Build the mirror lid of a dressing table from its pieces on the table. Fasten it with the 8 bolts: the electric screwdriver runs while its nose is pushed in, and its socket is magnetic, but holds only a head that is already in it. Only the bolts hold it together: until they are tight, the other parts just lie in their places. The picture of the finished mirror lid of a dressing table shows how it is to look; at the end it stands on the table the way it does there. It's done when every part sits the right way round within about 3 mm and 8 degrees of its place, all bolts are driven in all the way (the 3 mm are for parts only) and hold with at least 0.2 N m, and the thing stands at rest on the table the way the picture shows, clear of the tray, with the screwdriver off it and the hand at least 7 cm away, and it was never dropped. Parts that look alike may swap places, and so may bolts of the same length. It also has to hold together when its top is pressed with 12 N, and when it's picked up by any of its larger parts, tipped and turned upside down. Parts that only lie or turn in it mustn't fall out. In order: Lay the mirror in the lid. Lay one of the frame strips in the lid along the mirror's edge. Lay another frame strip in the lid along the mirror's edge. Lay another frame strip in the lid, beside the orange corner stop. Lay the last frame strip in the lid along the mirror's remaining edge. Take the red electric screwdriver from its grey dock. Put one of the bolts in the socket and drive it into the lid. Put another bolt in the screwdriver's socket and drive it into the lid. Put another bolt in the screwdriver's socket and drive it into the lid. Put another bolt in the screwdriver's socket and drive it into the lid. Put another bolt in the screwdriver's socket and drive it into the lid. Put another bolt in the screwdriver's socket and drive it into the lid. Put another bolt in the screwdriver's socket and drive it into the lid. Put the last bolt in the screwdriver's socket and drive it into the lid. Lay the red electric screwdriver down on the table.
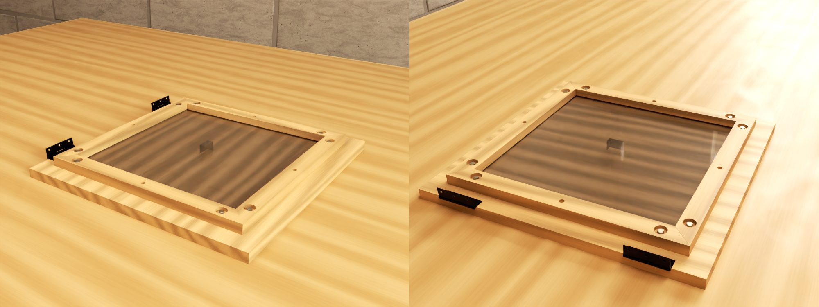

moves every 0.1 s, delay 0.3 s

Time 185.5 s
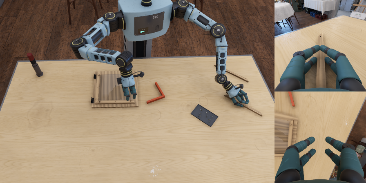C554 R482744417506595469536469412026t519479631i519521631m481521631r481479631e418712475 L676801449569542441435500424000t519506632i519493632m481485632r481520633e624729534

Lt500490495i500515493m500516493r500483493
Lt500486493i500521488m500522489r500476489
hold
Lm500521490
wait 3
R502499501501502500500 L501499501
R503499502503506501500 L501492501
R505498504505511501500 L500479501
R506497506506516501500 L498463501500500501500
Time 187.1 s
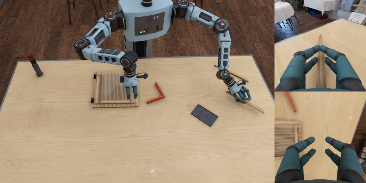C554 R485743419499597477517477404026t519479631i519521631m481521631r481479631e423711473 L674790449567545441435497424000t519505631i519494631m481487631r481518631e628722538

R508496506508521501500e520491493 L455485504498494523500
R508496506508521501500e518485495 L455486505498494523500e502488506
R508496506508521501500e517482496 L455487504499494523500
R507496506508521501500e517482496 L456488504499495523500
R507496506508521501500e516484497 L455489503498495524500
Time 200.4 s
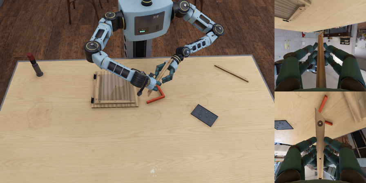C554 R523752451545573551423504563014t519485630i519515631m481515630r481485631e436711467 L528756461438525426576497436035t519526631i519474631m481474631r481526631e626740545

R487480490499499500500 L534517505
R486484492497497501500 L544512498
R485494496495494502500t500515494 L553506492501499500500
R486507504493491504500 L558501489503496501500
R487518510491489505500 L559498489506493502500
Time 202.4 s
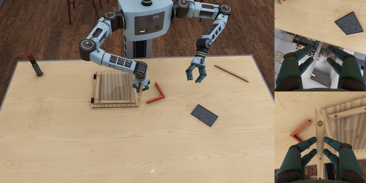C554 R502776463504597525401502511014t519485630i519515631m481515630r481485631e428711470 L578756458480557420596529497035t519526631i519474631m481474631r481526631e636717565

R492522513492490504500e503502499 L516490502514483504500
R494523510494493503500 L516490501514483505500e498493485
R496522507496495502500e506505497 L517491501514482505500
R498522504 L517492501514482504500e497498482
R499515502e504505498 L517491501514482504500
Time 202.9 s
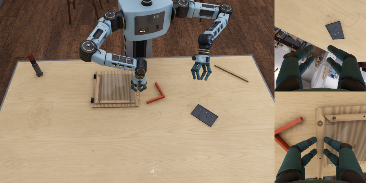C554 R497788469493599509400494493014t519485630i519515631m481515630r481485631e428713470 L586752457496571430589534529035t519526631i519474631m481474631r481526631e636714561

R500508502 L516490501514482504500e496488482
R499504502m500475487e500505500 L515492502513482505500
Rr500524489 L516490501513483504500
L517492501513483504500
L517492500513483504500
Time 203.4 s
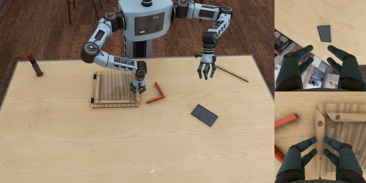C554 R496797470491599505401491489014t519485630i519515631m481515630r481485631e431715469 L595749457507585448575531559035t519526631i519474631m481474631r481526631e635713554

L515493501512484504500
L512494501510487503500
L508495502507492502500
L503497502503496501500
hold
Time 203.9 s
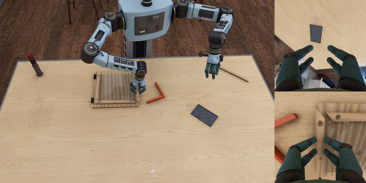C554 R496797470491599505401492489014t519485630i519515631m481515630r481484631e430715469 L603746456511594468555521581035t519526631i519474631m481474631r481526631e632709546

L500499501
hold
hold
hold
hold
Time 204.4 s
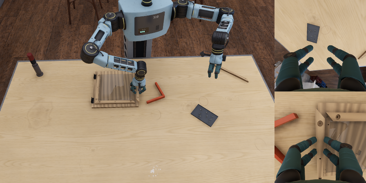C554 R496797470491599505401492489014t519485630i519515631m481515630r481484631e430715469 L605744456511596474548518586035t519526631i519474631m481474631r481526631e631708544

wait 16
Rm500475486
hold
hold
hold
hold
hold
hold
hold
hold
hold
hold
hold
R499500501
R495501503
R489503506500500499500
R485506506
R484510504
R488511502
R493511501
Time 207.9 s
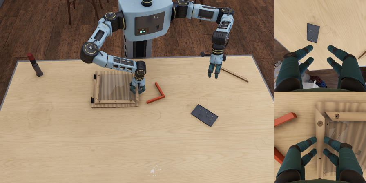C554 R494797471491600505401492489014t519485630i519515631m481515630r481484631e429715470 L605745456511596474548518586035t519526631i519474631m481474631r481526631e631708544

R496507500
R497504501t500513495i500478489m500479489r500521491
R497502501t500505498i500490496m500491496r500509497
Rt500499500i500501500m500501500r500499500
Rt500497500i500503500m500503500r500497500
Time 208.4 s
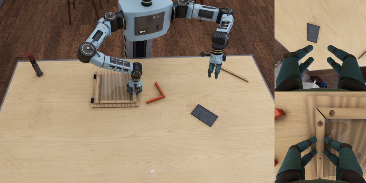C554 R490801472492600505401493489014t519485630i519515631m481514630r481484631e425717472 L605744456511596474548518586035t519526631i519474631m481474631r481526631e631708544

Rt500497500i500504500m500504500r500497500
hold
Rm500501500r500498500
R498499501r500498500
R497498501
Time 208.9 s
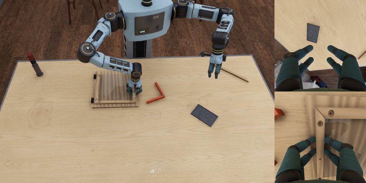C554 R489802472492600505401493489020t519481631i519518631m481518630r481481631e425717472 L605745456511596474548518586035t519526631i519474631m481474631r481526631e631708544

R495498500r500498500
R495499500i500501500m500501500
R496500500t500499500
R496500500i500501500
hold
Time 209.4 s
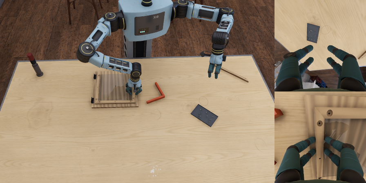C554 R489801472492600505401493489023t519481630i519520631m481519630r481479631e424717472 L605745456511596474548517586035t519526631i519474631m481474631r481526631e631708544

R498500500r500501500
R501500501
R505499501t500502500r500502500
R505499501
Rt500501500r500501500
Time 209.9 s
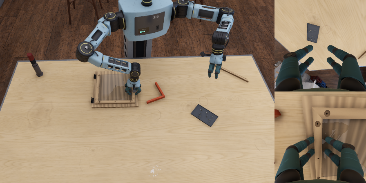C554 R487801472492600505401493489026t519479631i519521631m481520630r481478631e423717473 L605744456511596474548518586035t519526631i519474631m481474631r481526631e631708544

Rt500499500m500501500
hold
hold
Rm500501500
hold
hold
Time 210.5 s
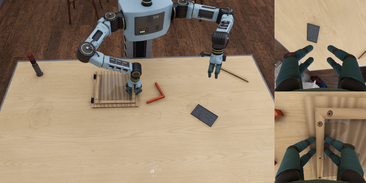C554 R489801472492600505401492489025t519479631i519521631m481521630r481479631e424717472 L605744456511596474548518586035t519526631i519474631m481474631r481526631e631708544

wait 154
R500498501 L499501502501500500500
R500492501 L498505506503500503500
R499485501 L496511511506501507500t500499500i500502500
R499477500 L494516517509502512500t500495499i500508498m500506499r500494499
R500471499499501500500 L492521521511502515500t500491498i500514496m500513497r500487497e503505507
R500465494498502499500 L491524523513503517500t500487496i500520493m500520494r500480494
R499461488498504498500 L490525524514503518500t500503501i500495501m500497501r500503501
R497461480497506497500 L490526525514503518500r500509503
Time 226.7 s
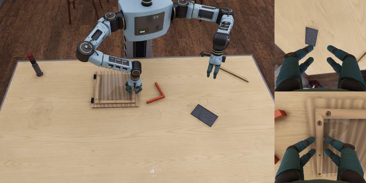C554 R489797472492600505401493489025t519479631i519521631m481521630r481479631e423715473 L604748459504598480548516587032t519524631i519476631m481475631r481526631e632710545

R496463473496509496500 L490526526514503518500
R496466468494510496500 L491526527514503518500
R497467466494511495500 L491526527514502518500
R496467464493511495500 L491526526514502518500
R496467464494511495500 L490527526514503518500
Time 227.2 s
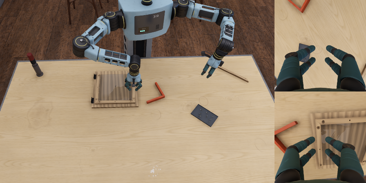C554 R489781465496600501400496496025t519479631i519521631m481521630r481479631e419709475 L599759470478597500548511587028t519523631i519478630m481478630r481522631e633714549

R496468464493511495500 L490527525514503518500
R496469464493511495500 L489528525514503518500
R497469464493511495500 L490528525514503518500
R497468465494511495500 L490528525514503518500
R497468465494511495500 L490527526513503518500
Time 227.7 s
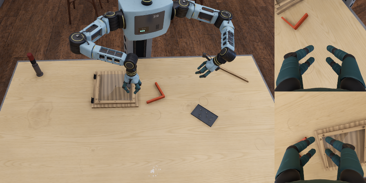C554 R488767449503600492401504513025t519479631i519521631m481521630r481479631e415705478 L594770482452585521549506587031t519524631i519476631m481476631r481524631e633720551

R497470466493511495500 L490526526513502518500
R496472468493510495500 L490526526513502517500e495518494
R497475472494509496500e506492499 L490524524513502516500
R498480479495507497500 L492519519510502513500
R499484485497505498500 L494513514507502509500
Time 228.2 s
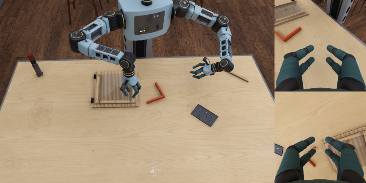C554 R488754433509598482405514529025t519479631i519521631m481521630r481479631e416702477 L590781493433563539552502586031t519524631i519476631m481476631r481524631e631728550

R499491493498503499500 L497507508504501505500
L498503504
hold
hold
hold
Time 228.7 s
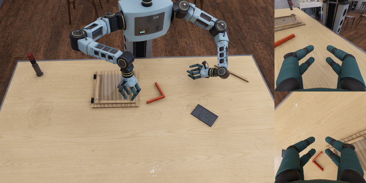C554 R488746423511596476409520537025t519479631i519521631m481521630r481479631e418699477 L587789500424543549554500584031t519524631i519476631m481476631r481524631e629734548

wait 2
B500503499
B500511498
B500521496
B500532493
R504498502 B500541491
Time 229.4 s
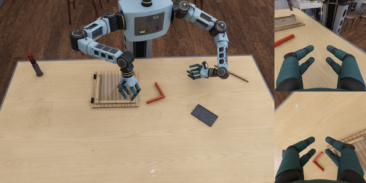C554 R488746424511596475409520537025t519479631i519521631m481521630r481479631e418699477 L587789500424543549554499584031t519524631i519476631m481476631r481524631e630734548

B500549490
B500555489
B501561487
B501565486
B500567486
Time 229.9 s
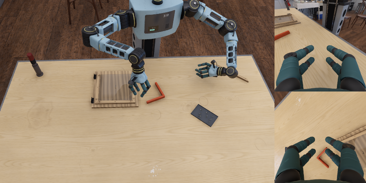C554 R503746430510596475411520540025t519479631i519521631m481521630r481479631e433699485 L605789504425542551556499583031t519524631i519476631m481476631r481524631e646734550

B500567486
B501566486
L499499501 B501563486
B500559487
B500553489
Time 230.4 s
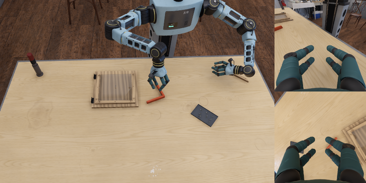C554 R530746441509596474413520544025t519479631i519521631m481521630r481479631e461699499 L635789509428542555560500580031t519524631i519476631m481476631r481524631e677734553

B500546490
B500538492
B500529494
B500518496
B500508498
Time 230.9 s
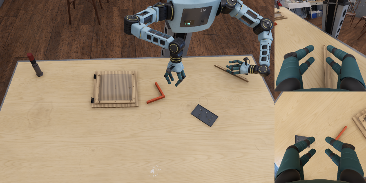C554 R552746448507596474415520548025t519479631i519521631m481521630r481479631e487699509 L659789512430542558564500577031t519524631i519476631m481476631r481524631e705734554

hold
hold
hold
hold
hold
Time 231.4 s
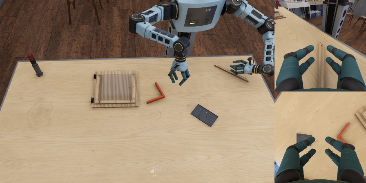C554 R556746449507596474415520549025t519479631i519521631m481521630r481479631e494699512 L664789513431542559564499576031t519524631i519476631m481476631r481524631e713734554

hold
hold
hold
hold
hold
